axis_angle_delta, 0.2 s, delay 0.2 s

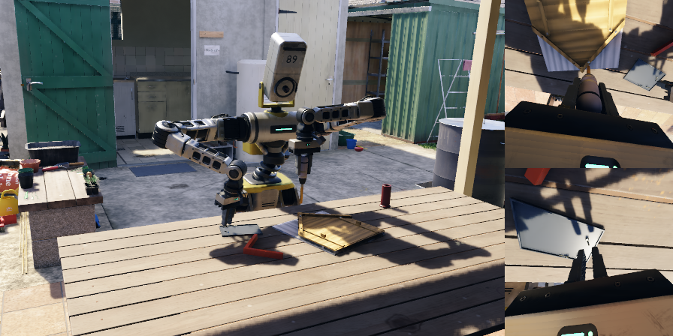R 295 -313 45, -23 -8 -97, 35 -94 -1, 13. L 309 -14 212, 0 0 -100, 0 -100 0, 32. Base. Camera 1786 -891 666, -88 40 -25, 41 91 3

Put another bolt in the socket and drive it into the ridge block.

right position: 0.0 0.0 -0.2; rotation: -0.77 0.39 -0.51 0.4
left position: 0.0 0.0 0.1; gripper: 2.2
base: 0.0 0.0 0.0
